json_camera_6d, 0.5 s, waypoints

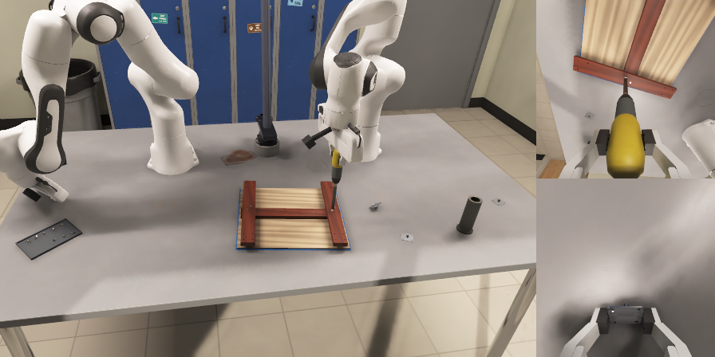R -695 52 1350, 21 53 82, 85 32 -43, 33. L 197 -61 1175, 1 83 56, -33 -53 78, 34. Camera 1576, 2 -84 -55
{"right": {"position": [-0.695, 0.052, 1.350], "rotation": [0.487, -0.783, 0.386, 0.848, 0.317, -0.425], "gripper": 0.033}, "left": {"position": [0.197, -0.061, 1.175], "rotation": [-0.945, 0.192, -0.264, -0.326, -0.529, 0.783], "gripper": 0.034}}

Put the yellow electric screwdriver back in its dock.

{"right": {"position": [-0.695, 0.051, 1.351], "rotation": [0.487, -0.783, 0.386, 0.848, 0.318, -0.425], "gripper": 0.023}, "left": {"position": [0.368, -0.101, 1.127], "rotation": [-0.945, 0.194, -0.262, -0.326, -0.527, 0.785], "gripper": 0.000}}
